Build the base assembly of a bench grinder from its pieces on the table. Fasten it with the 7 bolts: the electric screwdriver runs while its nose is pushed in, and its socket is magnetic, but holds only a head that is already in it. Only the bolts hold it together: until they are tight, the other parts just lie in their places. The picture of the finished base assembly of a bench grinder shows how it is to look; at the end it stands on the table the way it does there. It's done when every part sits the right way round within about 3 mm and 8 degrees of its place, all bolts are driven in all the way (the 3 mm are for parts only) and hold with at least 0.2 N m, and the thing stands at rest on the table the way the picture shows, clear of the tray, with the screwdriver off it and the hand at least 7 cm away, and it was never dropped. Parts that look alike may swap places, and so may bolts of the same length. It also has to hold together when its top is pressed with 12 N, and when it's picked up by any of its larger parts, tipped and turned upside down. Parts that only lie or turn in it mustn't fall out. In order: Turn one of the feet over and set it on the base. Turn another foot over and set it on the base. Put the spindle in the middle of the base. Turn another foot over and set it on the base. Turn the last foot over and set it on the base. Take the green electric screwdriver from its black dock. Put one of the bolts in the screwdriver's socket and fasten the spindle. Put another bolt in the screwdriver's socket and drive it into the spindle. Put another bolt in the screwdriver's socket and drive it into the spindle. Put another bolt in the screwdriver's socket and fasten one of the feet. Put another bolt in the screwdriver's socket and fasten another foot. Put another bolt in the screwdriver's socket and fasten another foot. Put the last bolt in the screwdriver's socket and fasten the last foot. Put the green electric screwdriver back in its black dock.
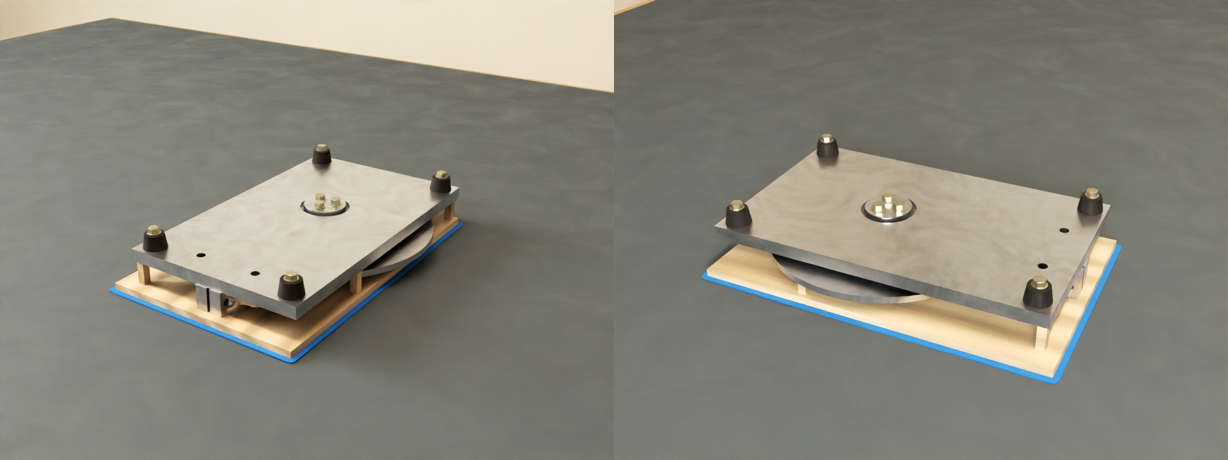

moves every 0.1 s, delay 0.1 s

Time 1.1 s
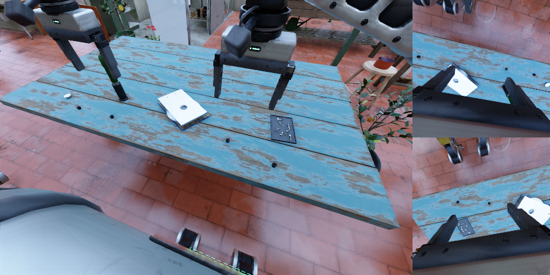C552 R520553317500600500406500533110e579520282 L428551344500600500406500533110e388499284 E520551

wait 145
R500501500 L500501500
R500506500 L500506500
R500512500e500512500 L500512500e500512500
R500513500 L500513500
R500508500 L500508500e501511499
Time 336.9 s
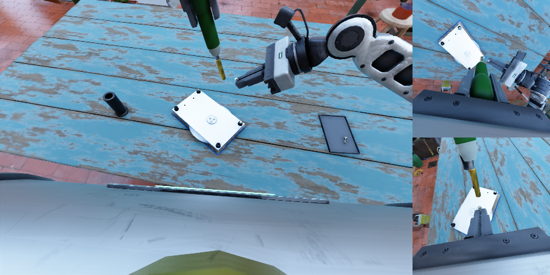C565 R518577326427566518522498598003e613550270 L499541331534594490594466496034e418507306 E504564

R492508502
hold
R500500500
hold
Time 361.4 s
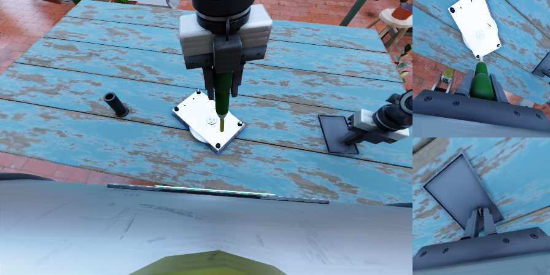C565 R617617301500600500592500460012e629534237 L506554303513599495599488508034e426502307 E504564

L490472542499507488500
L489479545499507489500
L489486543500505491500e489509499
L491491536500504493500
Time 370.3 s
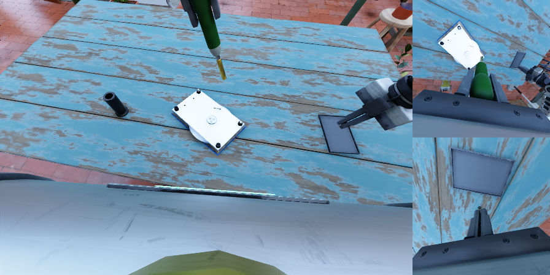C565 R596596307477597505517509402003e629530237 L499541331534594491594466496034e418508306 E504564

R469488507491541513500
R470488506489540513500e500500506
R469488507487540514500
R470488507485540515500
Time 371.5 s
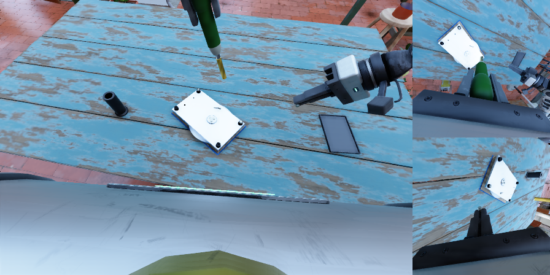C565 R558582316439578515422437506003e628535245 L499540331534594491594466496034e418507306 E504564

R469494508473531517500
R467495509472530517500
R466495509472529518500e494508516
R464495509471527518500 Le500496499
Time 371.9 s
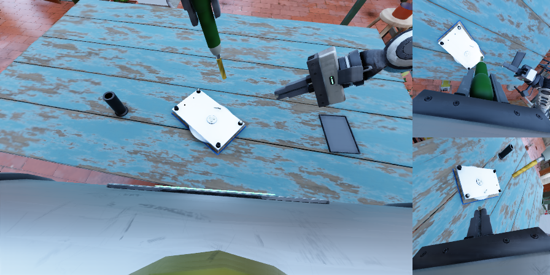C565 R545579320428567517456436563003e625540251 L499540331534594491594466496034e418507306 E504564

R461494510469526518500
R458496511468525518500
R456499511469523518500
R460503510474518515500
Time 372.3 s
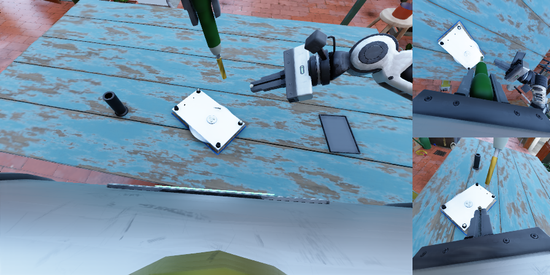C565 R527577324418555519501468595003e621544260 L499540331534594491594466496034e418506306 E504564

R467508507480513511500 L500499500
R479508504489508506500
R489506503496503502500
hold
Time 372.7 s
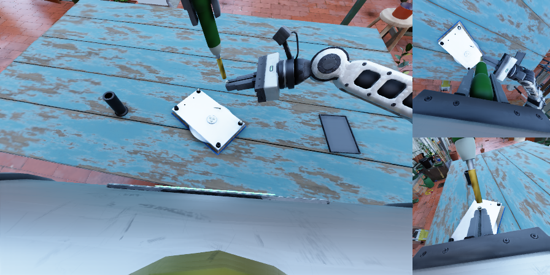C565 R513580327414546521524500597003e614551268 L499540331534594491594466496034e418506306 E504564

hold
hold
hold
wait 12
L500501500
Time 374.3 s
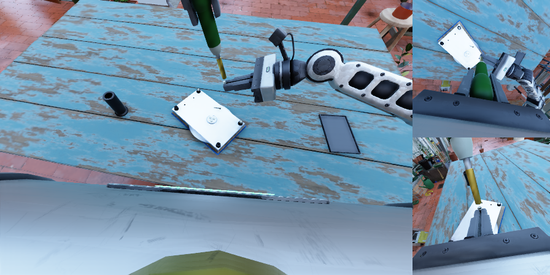C565 R512580328414546521524500597003e614551268 L499540331534594491594466496034e418506306 E504564

L500503499
L499505499
L499506499
L500506500
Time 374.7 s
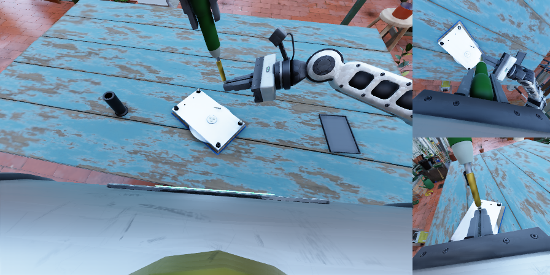C565 R512580328414546521524500597003e614551268 L499542331534594491594466496034e417507306 E504564

L502505500500499500500
L502502499496489501500
L501501499492478502500
L500501500490472503500
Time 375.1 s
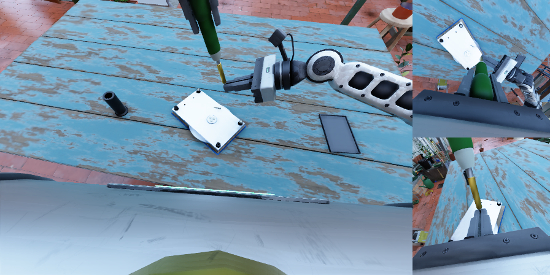C565 R512580328414547521524500597003e614551268 L500544331534594490594467508034e417508306 E504564

L500500500489469503500e499492498
L500499500489468503500
L500499500489468503500
L500500500489468503500
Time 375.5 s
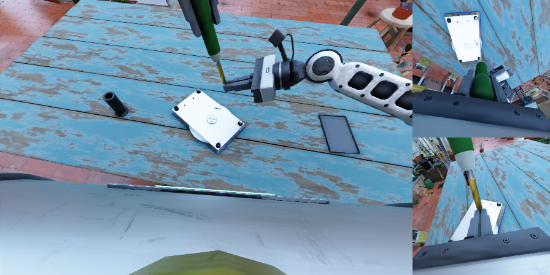C565 R512580328414546521524500597002e614551269 L500544331535593491580476554034e417506305 E504564

L500499500489467503500e499492497
L500499500489467503500
L500499501489469503500
L500499501491475502500e500493498
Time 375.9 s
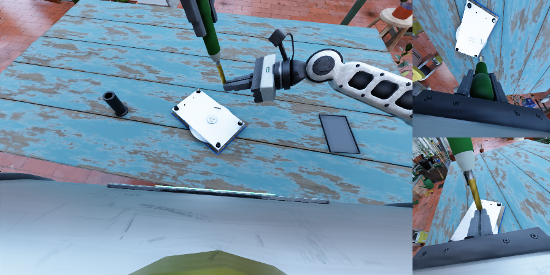C565 R512580328414546521524500597002e614551269 L500544331535593491545491589034e416503304 E504564

L500499501495483501500
L500499500500497500500
L500499500503508499500
L500500501503508499500
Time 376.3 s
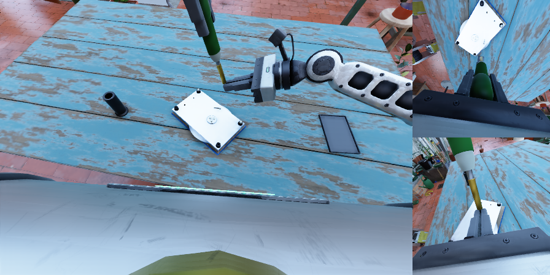C565 R512580328414546521524500597003e614551269 L500544331535593491531497595034e416502304 E504564

L500499500502503500500
L500499500
hold
hold
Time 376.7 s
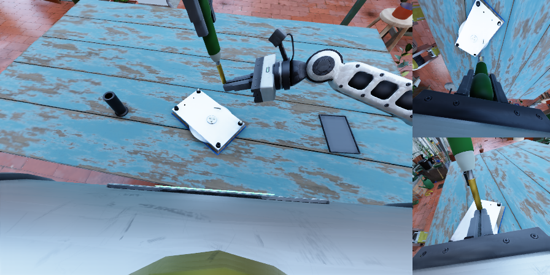C565 R512580328414546521524500597003e614551269 L500544331535593491535495593034e416502304 E504564

hold
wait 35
R500500499500500500515
R500500499500500500510
R500500500
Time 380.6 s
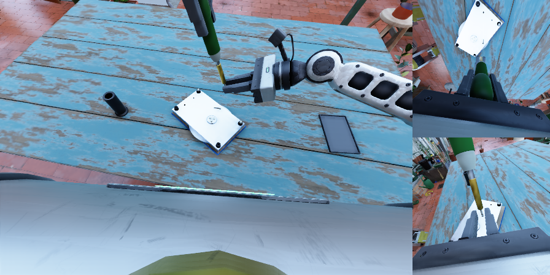C565 R512580327414546521524500597018e614551268 L500544331535593492535495593034e416502304 E504564

hold
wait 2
R501499500
R504498500
R509496498503498499500 L501499499
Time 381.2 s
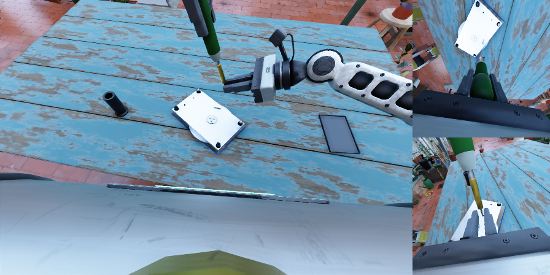C565 R512580328414546521524500597013e614551268 L500544331535594492535495593034e416502304 E504564

R516493496510493493500 L501499496500501500500
R521492494518488487500 L503500490501504501500
R523493495525482482500 L504501481504509502500
R522496495529477478500 L507503471506515504500e504493499
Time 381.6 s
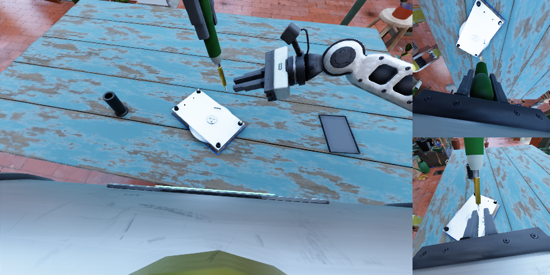C565 R521577326419556520505473596013e618546265 L501545326532594492542493591034e417502304 E504564

R521499497529473477500 L510505462509524506500
R520502498528471478503 L512507458510532508500
R520503499526470479500 L511512458510536510500e524491505
R519503500525469479496 L509517459509537510500
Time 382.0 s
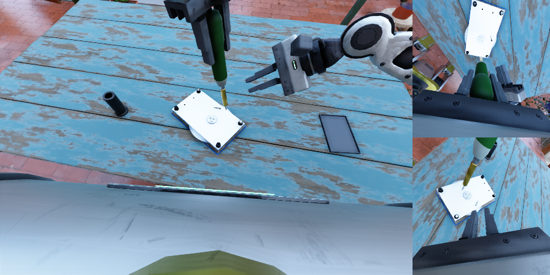C565 R530577325433573516454443568016e619542266 L506548309518598495577489563034e424498305 E504564

R518504500523467479500 L508522461507536510500
R518505500521465479500 L507525466504532509500e531502507
R519505500519464480500 L504527478502523507500
R518506499517462481500 L501524490501514504500
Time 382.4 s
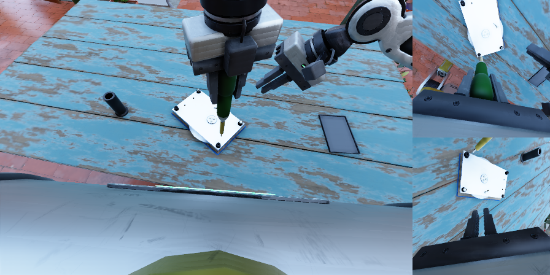C565 R537579325449585513418447522012e618540268 L508558296504600498597497523034e434498308 E504564

R517507499514461481500 L500516497
R517506499513461481500e496492510 L500507500
R518505499511460482500 L500502500500500500500
R520505499508459483500
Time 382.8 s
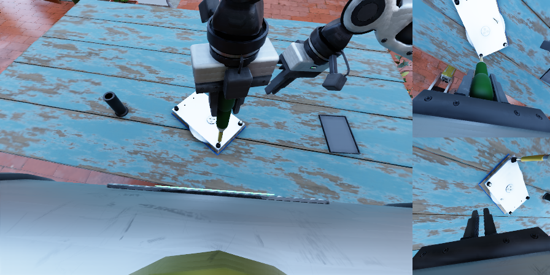C565 R545582324468595508412474461012e616537272 L509564295501600498599499515034e438501309 E504564

R521506499506458483500 L500498500
R521508498504458484500
R522507499502461486500
R521507499500466488500
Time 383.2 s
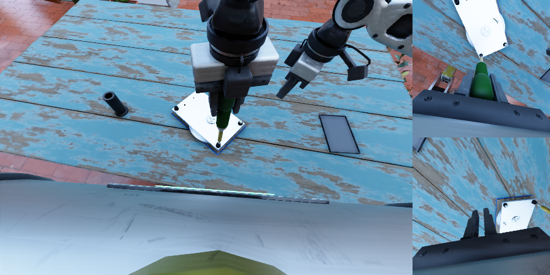C565 R554584324489599502449496414012e614535275 L509564295501600498599499515034e438501309 E504564

R516505499499477492500
R510503499499487495500
R505501500500494498500
hold
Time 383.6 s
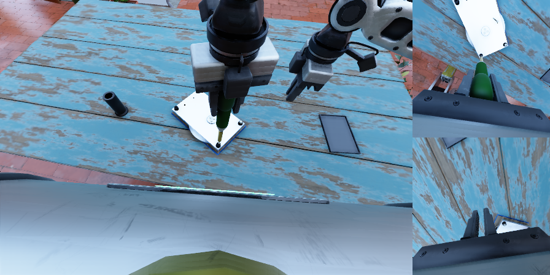C565 R560586323500600500477500403012e614534276 L509564295501600498599499515034e437501309 E504564

hold
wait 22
L499500500
L499501500
L499503500
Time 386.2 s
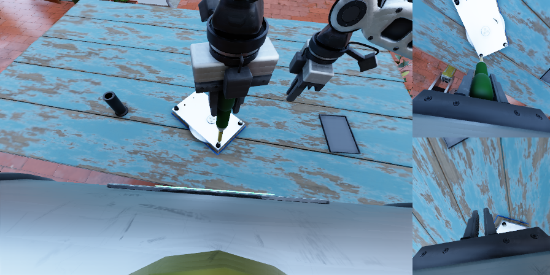C565 R560586324500600500478500403012e614534275 L508564295501600498599499515034e437501309 E504564

L499504500
L499504500
L500504500
L500503500
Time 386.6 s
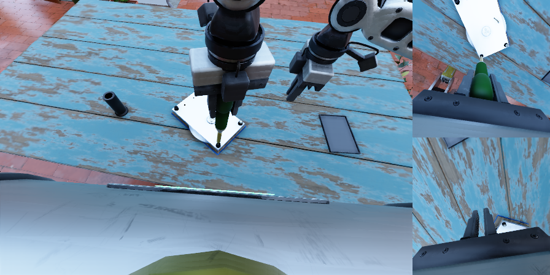C565 R560586324500600500478500403012e614534275 L508566295501600498599499515034e437502310 E504564

L500499500
hold
hold
hold
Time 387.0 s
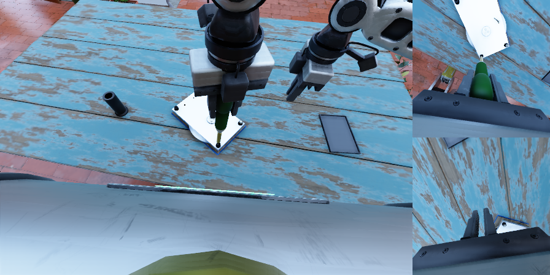C565 R560586324500600500478500403012e614534275 L508566295501600498599499515034e437503310 E504564

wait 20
L501499500
L501498499
L501497499
hold
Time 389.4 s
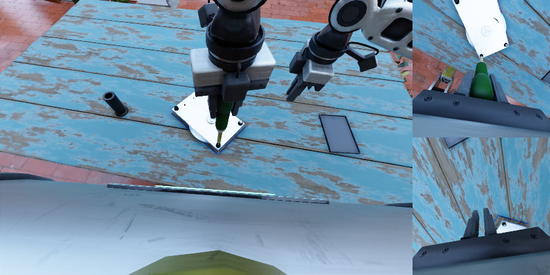C565 R560586324500600500478500403012e614534275 L508566294501600498599499515034e437503310 E504564

L500497500
hold
L500499500
L500501500
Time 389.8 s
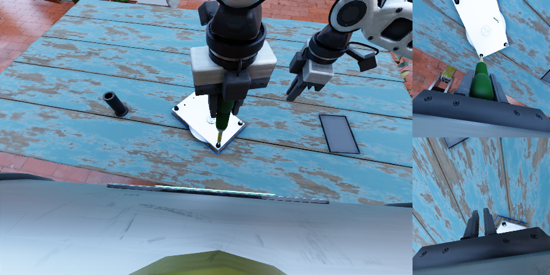C565 R560586324500600500478500403012e614534275 L508565294501600498599499515034e437502309 E504564

L500502500
L500503500
L500503500
L500503499
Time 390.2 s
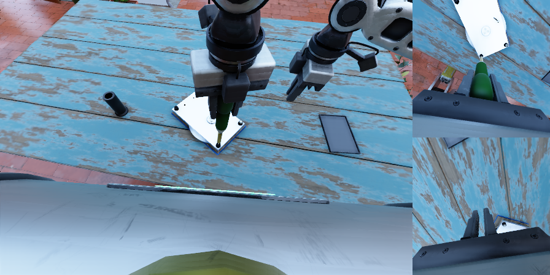C565 R560586324500600500478500403012e614534275 L508567294501600498599499515034e437503310 E504564

L500503499
L500503500
L500504501
L500504501
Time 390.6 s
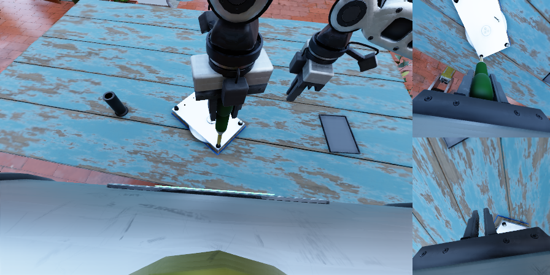C565 R560586324500600500478500403012e614534275 L508568294501600498599499515034e438504310 E504564

L500503500
L500502500
L500502500
L500499500
hold
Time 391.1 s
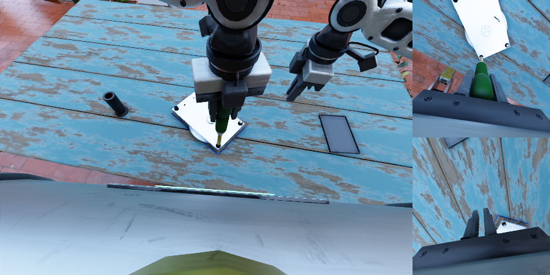C565 R560586324500600500478500403012e614534275 L508570295501600498599499515034e438505310 E504564

hold
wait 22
L499498500
L499497500
hold
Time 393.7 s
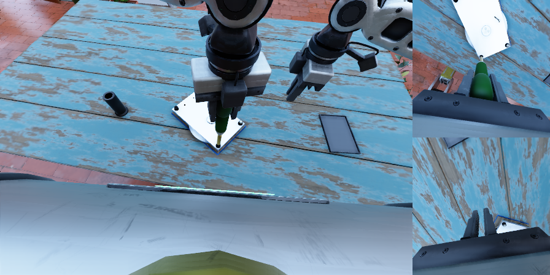C565 R560586324500600500478500403012e614534275 L508569294501600498599499515034e437504310 E504564

L500498500
hold
hold
L500501500
L500502500
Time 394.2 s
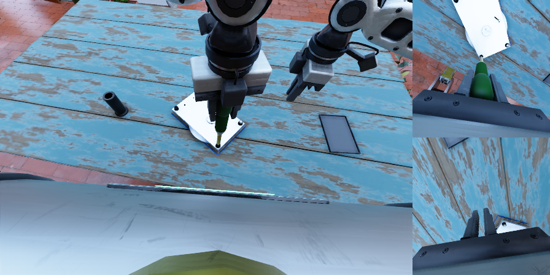C565 R560586324500600500478500403012e614534275 L508569294501600498599499515034e437504310 E504564

L500502500
L500502500
L500502500
L500503500
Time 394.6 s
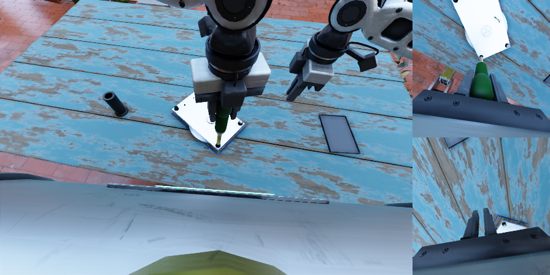C565 R560586324500600500478500403012e614534276 L508570295501600498599499515034e438505310 E504564

L500504500
L500499500
hold
hold
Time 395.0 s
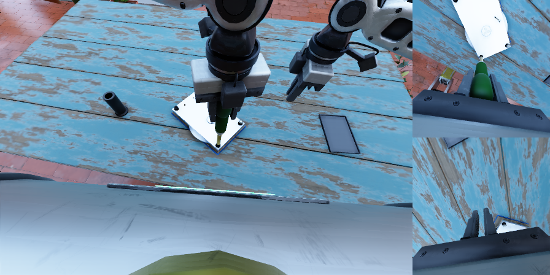C565 R560586324500600500478500403012e614534275 L508570295501600498599499515034e438505310 E504564

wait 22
L500501500
L500503500
L500504500
L500505500
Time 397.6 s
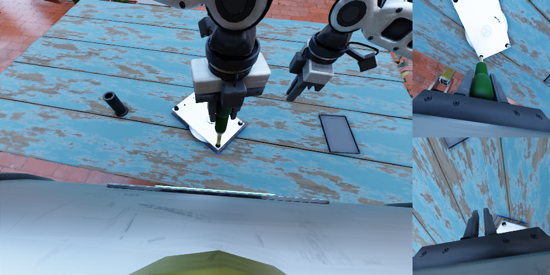C565 R560586324500600500478500403012e614534276 L508570295501600498599499515034e438505310 E504564

L501505500
hold
L500504500500500500500
hold
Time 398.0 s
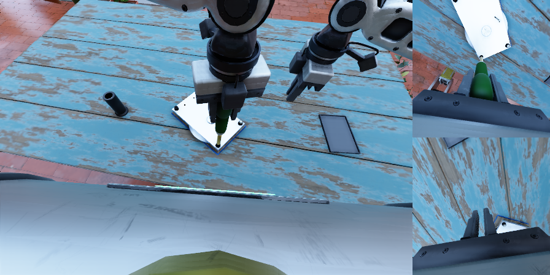C565 R560586324500600500478500403012e614534276 L508571295501600498599500515034e438505311 E504564

L500504500
L500504500
L499504500
L499505500
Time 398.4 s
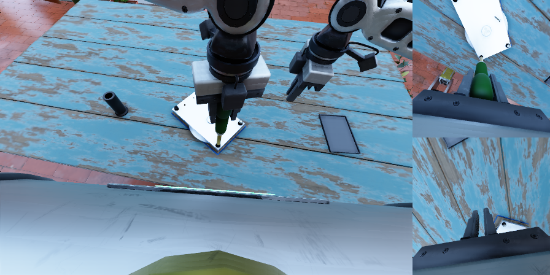C565 R560586324500600500478500403012e614534276 L508571295501600498599500515034e438506311 E504564

hold
hold
L500504500
hold
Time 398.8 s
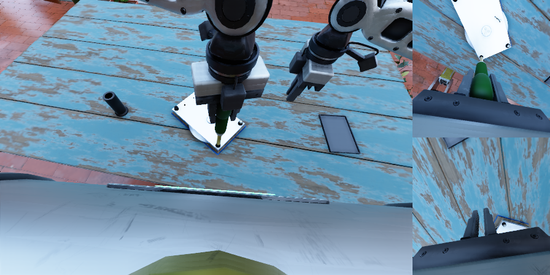C565 R560586324500600500478500403012e614534276 L508571295501600498599499515034e438506311 E504564

L500504500
hold
L500504500
L500505500
